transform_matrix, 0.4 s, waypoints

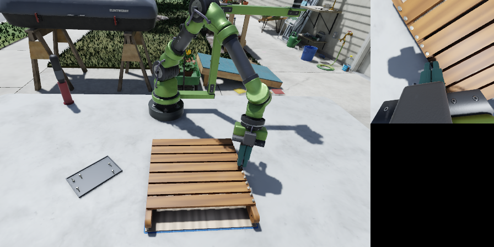R 403 248 72, 27 -9 -96, -35 -94 -1, 6. Camera 838 10 551, -80 8 -60, 7 100 5
matrix: 0.897 -0.346 0.274 0.403 -0.333 -0.938 -0.094 0.248 0.290 -0.007 -0.957 0.072; gripper: 0.006

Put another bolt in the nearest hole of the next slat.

matrix: 0.897 -0.345 0.274 0.403 -0.333 -0.938 -0.094 0.248 0.290 -0.007 -0.957 0.071; gripper: 0.021
